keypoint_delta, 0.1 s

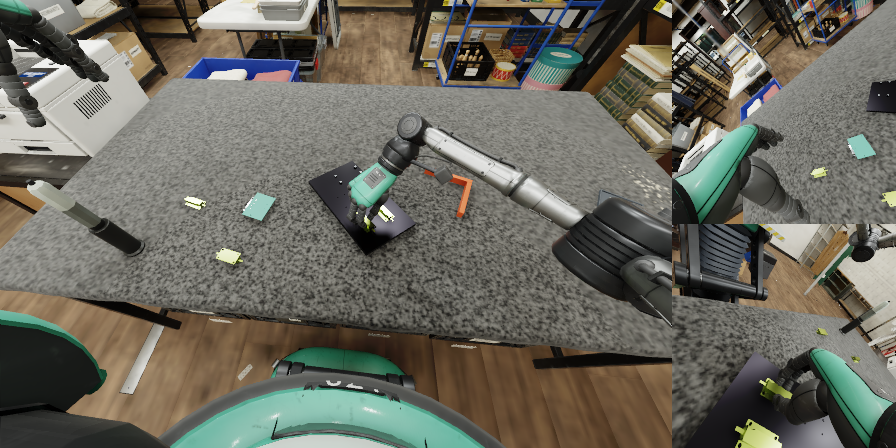R 68 468 326, -2 100 -2, -83 -3 -55, 10, tips 16 36 123, 24 60 125, 7 61 125, -10 43 56, -22 42 51. L -376 162 331, 0 100 0, -11 0 -99, 96, tips 15 12 123, 21 -106 124, 4 -106 125, -13 -107 122, -28 -104 102. Base. Camera 509, -1 83 55, 100 1 0

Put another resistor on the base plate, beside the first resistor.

R498503499495500497511500507t501509497i499494498m500496498r500500500l500500500 L500500500
